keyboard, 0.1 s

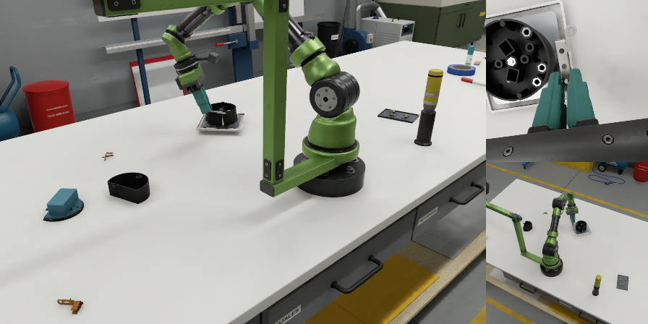R -117 426 1227, 35 93 -4, -10 0 -100, 9. Camera 1269, -1 44 90, 100 2 0

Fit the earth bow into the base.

> r10 w1 i1 x9
